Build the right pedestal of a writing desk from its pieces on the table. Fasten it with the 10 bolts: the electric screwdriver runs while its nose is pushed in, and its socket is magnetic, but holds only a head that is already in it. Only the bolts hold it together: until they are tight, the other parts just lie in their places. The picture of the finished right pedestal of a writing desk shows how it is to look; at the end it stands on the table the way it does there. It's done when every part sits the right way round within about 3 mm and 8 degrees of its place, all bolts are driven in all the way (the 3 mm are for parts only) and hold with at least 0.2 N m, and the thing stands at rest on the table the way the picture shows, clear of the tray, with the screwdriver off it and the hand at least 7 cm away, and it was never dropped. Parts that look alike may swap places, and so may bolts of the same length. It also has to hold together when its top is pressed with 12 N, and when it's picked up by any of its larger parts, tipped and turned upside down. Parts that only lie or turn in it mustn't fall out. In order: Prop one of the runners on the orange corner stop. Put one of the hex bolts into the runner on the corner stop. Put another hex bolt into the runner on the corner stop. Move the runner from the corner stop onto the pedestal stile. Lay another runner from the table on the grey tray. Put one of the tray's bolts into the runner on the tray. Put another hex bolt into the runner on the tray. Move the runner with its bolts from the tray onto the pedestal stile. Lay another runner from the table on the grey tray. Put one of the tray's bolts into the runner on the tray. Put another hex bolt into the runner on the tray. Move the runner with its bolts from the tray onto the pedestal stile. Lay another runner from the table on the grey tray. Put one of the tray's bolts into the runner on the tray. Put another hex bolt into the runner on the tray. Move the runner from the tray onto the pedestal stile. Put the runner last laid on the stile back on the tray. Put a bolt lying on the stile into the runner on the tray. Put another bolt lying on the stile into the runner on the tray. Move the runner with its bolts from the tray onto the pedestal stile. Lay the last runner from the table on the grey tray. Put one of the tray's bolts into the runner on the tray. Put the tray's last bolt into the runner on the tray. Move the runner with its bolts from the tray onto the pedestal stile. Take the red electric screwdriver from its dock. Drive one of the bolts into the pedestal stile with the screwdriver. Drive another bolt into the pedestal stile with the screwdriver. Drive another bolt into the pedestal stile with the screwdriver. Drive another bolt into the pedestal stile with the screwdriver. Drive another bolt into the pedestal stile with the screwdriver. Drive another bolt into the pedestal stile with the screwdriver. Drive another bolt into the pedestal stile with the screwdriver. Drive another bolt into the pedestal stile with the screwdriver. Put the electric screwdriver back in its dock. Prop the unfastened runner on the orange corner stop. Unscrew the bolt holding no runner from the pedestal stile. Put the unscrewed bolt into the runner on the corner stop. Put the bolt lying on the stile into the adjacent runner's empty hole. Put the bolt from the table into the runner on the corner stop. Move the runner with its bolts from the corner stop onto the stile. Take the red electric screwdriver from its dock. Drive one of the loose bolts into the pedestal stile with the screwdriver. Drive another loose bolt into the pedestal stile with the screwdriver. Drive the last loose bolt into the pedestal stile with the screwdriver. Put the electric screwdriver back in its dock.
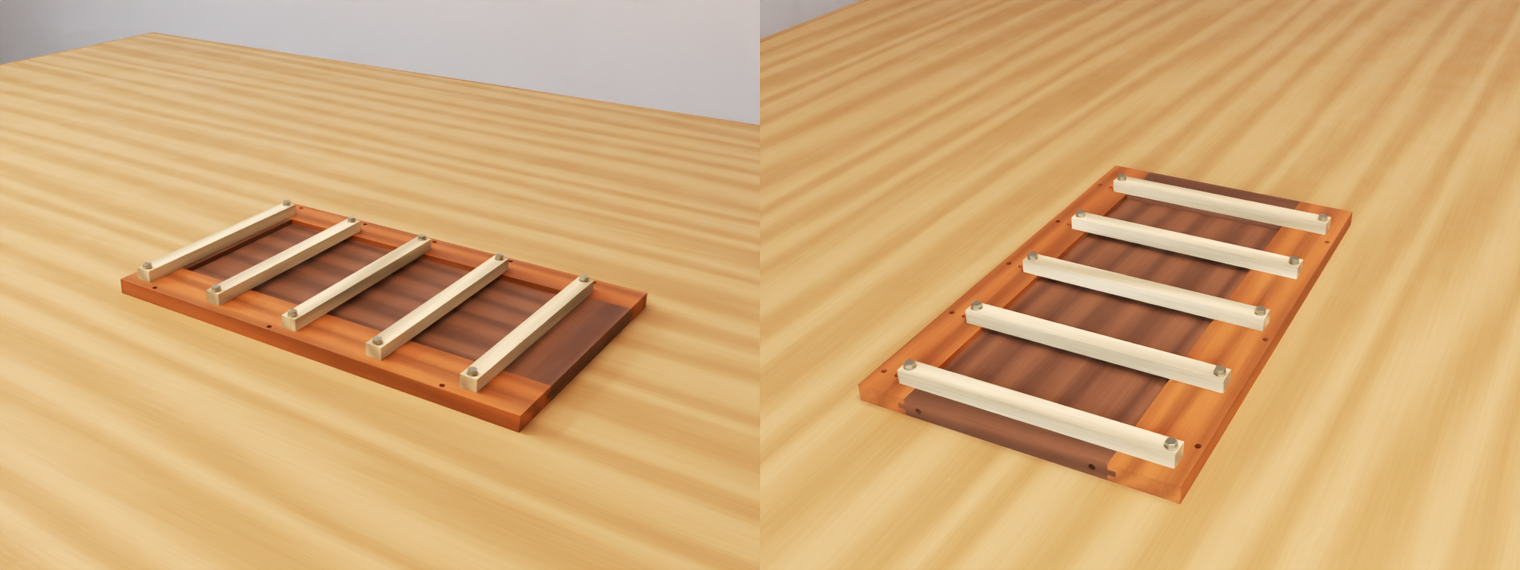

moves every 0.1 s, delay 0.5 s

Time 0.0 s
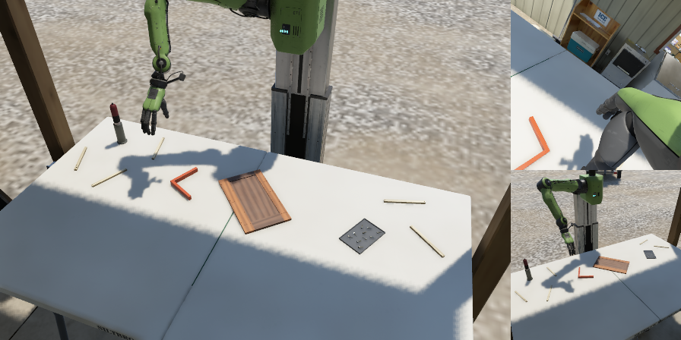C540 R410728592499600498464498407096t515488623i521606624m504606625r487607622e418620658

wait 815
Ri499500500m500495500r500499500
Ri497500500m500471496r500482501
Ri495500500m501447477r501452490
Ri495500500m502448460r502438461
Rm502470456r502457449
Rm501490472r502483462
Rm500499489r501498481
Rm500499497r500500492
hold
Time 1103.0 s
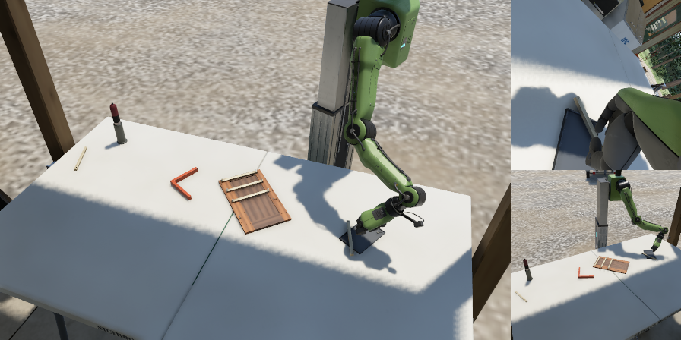C540 R597782501490593534404500471002t517535607i518560608m506544574r490540566e593713555

R500473501e500472501
R500473501e500472501
R500477501e501473501
R499484500e501479501
R500493501
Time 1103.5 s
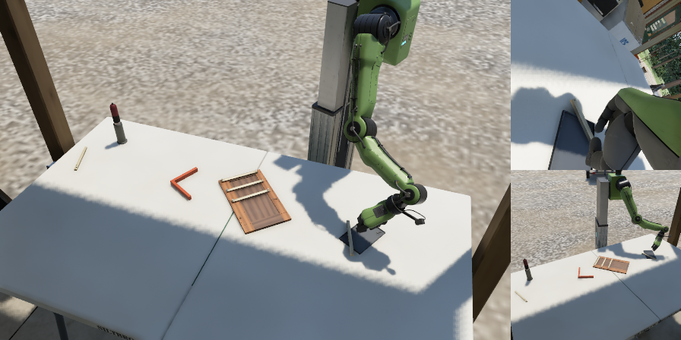C540 R597776501490593534404500471002t517535607i518560608m506544574r490540566e593707555

hold
hold
hold
hold
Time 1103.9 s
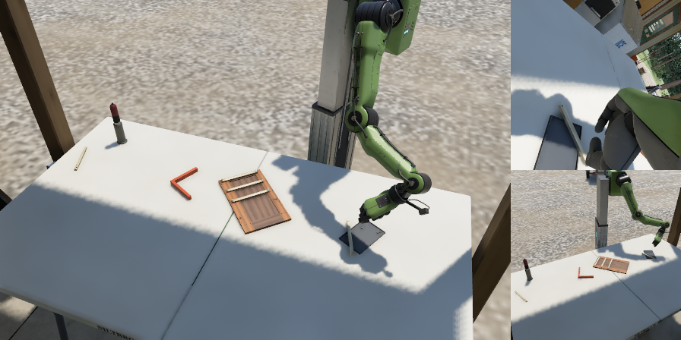C540 R597765501489593534404500471002t517535607i518560608m506544574r490540566e593697555

hold
hold
R499500500 B500500496
R496501499500501501500 B500500490
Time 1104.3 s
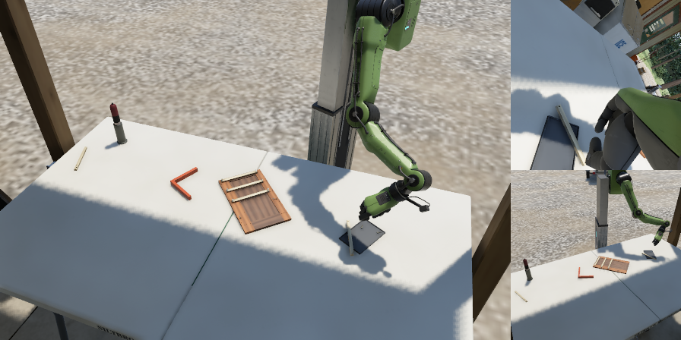C540 R597765502490593534404500471002t517535607i518560608m506544574r490540566e593697555

R491501500500502502500 B500500483
R489501500500502502500 B500500477
R488502501500502502500 B500500471
R488502501500502502500 B500500465
R488502501500502502500 B500500459
R489502501500502502500 B500500454
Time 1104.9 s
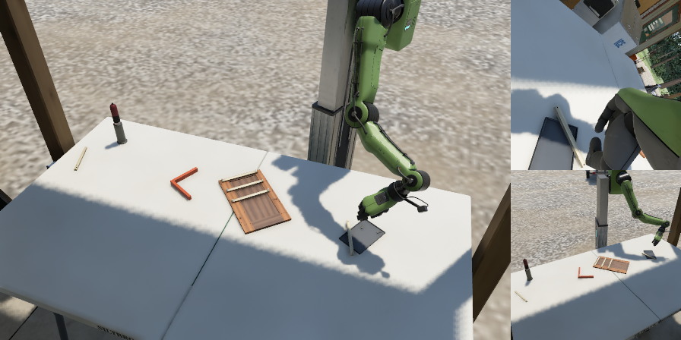C540 R594765502490593535403499474002t517535607i518560608m506544574r490540566e590696556

R490502502500502502500 B500500449
R490502502500502502500 B500500445
R491502503500502502500 B500500440
R491501503501502501500 B500500435
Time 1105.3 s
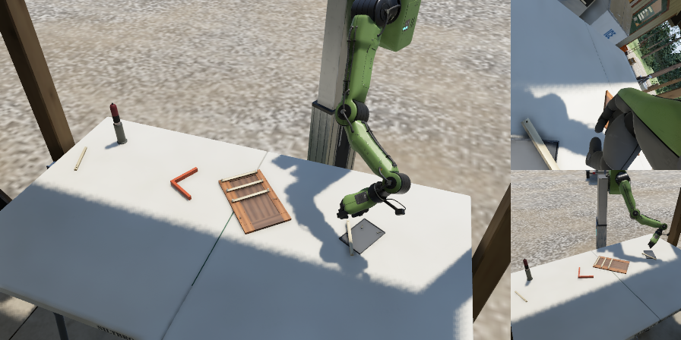C540 R575766505491593536401496486002t517535607i518560608m506544574r490540566e579696559

R491501503501502501500 B500500432
R492501503500502501500 B500500428
R493501503500502501500 B500500425
R493501503 B500500422
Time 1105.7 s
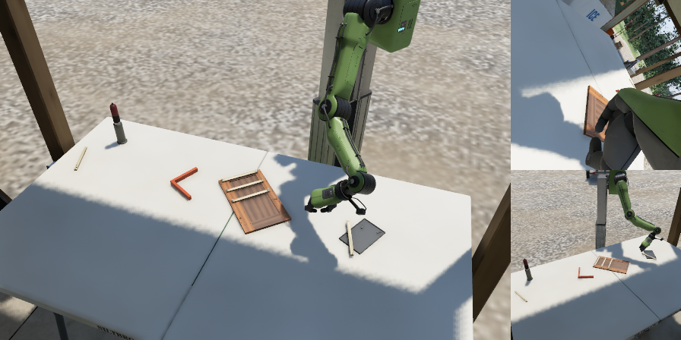C540 R548767515495593538400493505002t517535607i518560608m506544574r490540566e564695566

R494501503500501501500 B500500420
R495501504501502500500 B500500417
R497501503 B500500416
R498501502500501500500 B500500415
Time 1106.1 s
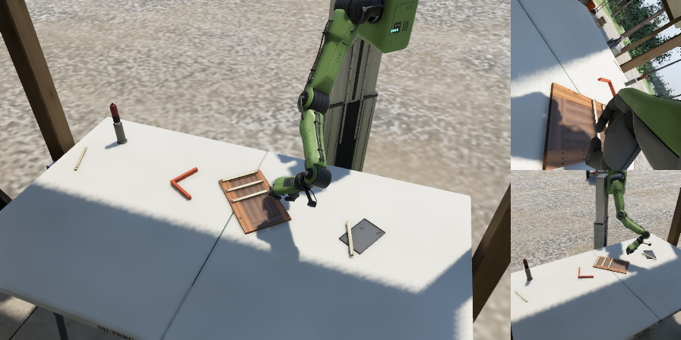C540 R518767535503592539405491529002t517535607i518560608m506544574r490540566e547694579

R499500502 B500500415
R499500502 B500500415
B500500415
B500500416
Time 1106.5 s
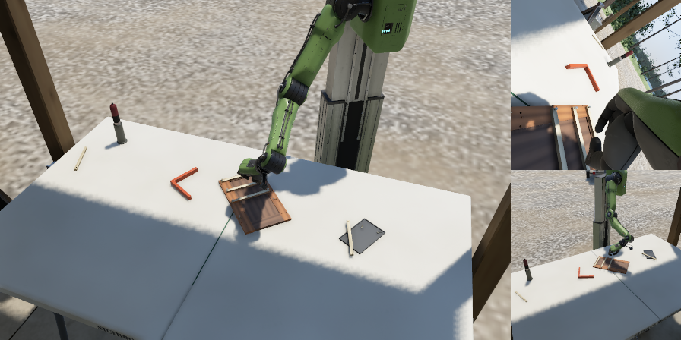C540 R491768564513591538416490553002t517535607i518560608m506544574r490540566e531694597

R501499499 B500500417
R502498498 B500500419
R503498497499499500500 B500500422
R503499497 B500500425
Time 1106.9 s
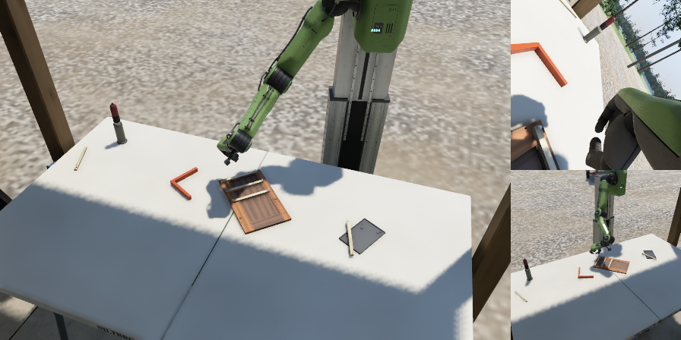C540 R473768600522591534433489573002t517535607i518560608m506544574r490540566e521693621

R503498495499499500500 B500500428
R502498494499499500500 B500500431
R502498494499498500500 B500500435
R501498493 B500500439
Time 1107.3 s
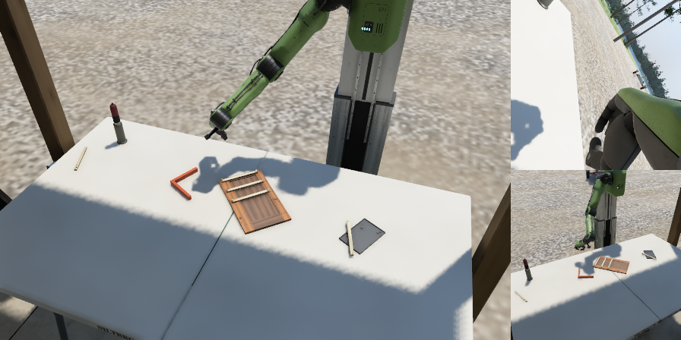C540 R466768632529592528450489586002t517535607i518560608m506544574r490540566e518693640

R501498492499499501500 B500500444
R500497490498498501500 B500500449
R501497490498498500500 B500500454
R500498490498498500500 B500500460
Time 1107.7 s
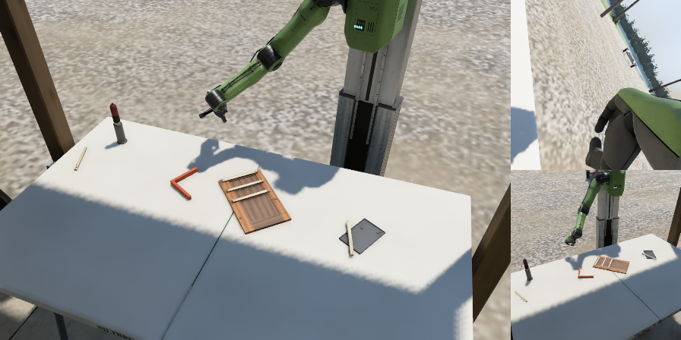C540 R468768667534592520471490595002t517535607i518560608m506544574r490540566e520694667

R500498490498498500500 B500500465
R499498489498498500500 B500500471
R499498489498498500500 B500500477
R498497488498498500500 B500500483
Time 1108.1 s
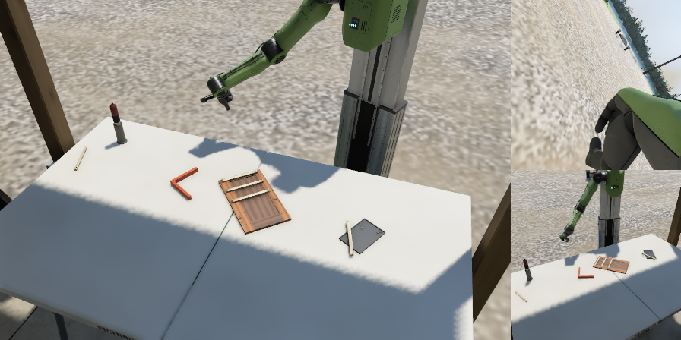C540 R473767688536593513484492598002t517535607i518560608m506544574r490540566e525695682

R498497488498498501500 B500500489
R498498488498497501500
R499498489498497500500 B507500499
R498498491498498500500 B521500500
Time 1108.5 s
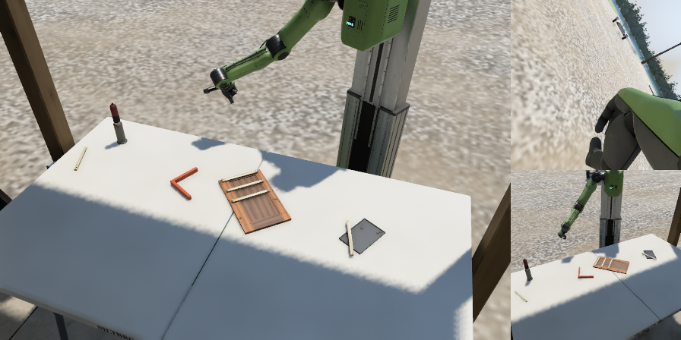C540 R477766698536593508491495600002t517535607i518560608m506544574r490540566e529696689

R497500493 B537500501
B548500501
R496502496 B554500500
B555500500
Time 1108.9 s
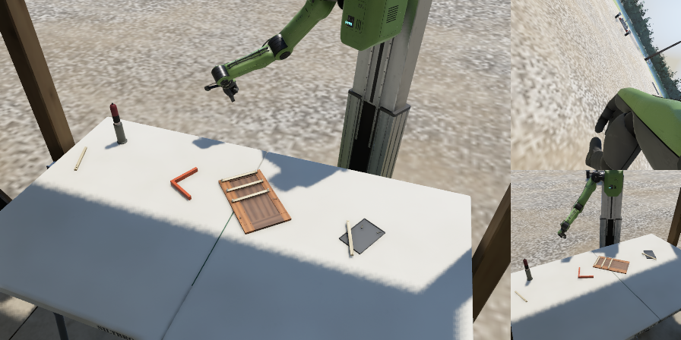C540 R477765697535593505490498600002t517535607i518560608m506544574r490540566e530696690

B551500500
B542500499
B529500499
B513500500
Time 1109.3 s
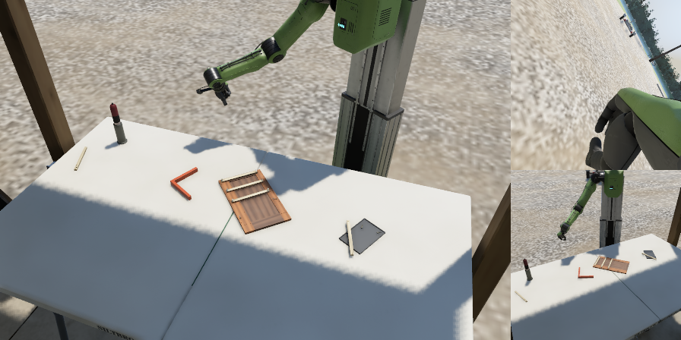C540 R463765684535594504489500599002t517535607i518560608m506544574r490540566e515697677

R502498500 B502500506
R502497496498499501500 B498500518
R499496486497497501500 B499500532
R496497477496496500500 B500500544
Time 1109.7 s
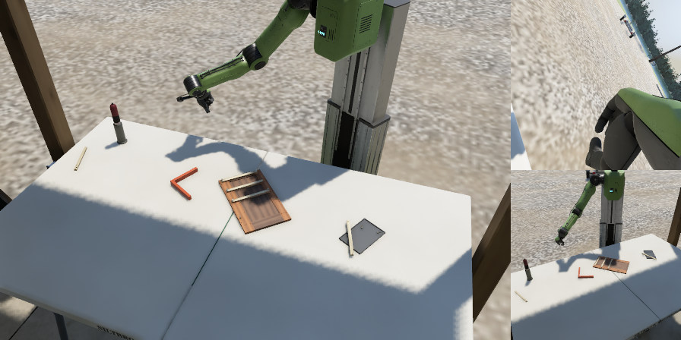C540 R447765672536593504489500599002t517535607i518560608m506544574r490540566e500697666

R495498475496496499500 B500500554
R497498478496496499500 B500500563
R501497483496496500500 B500500569
R503497486497497500500 B500500574
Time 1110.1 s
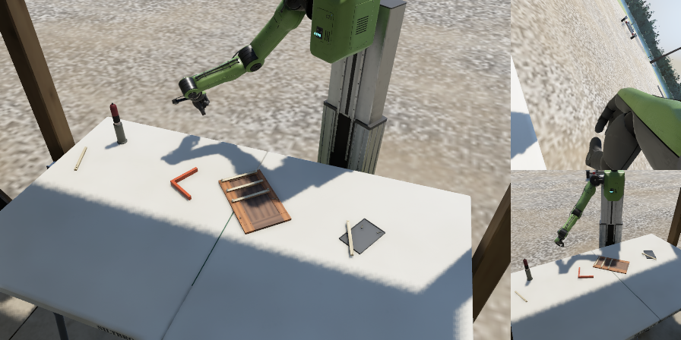C540 R445764665535594504485501599002t517535607i518560608m506544574r490540566e498697661

R502499489498498500500 B500500575
R500500492498498500500 B500500574
B500500571
R500500503501501500500 B500500565
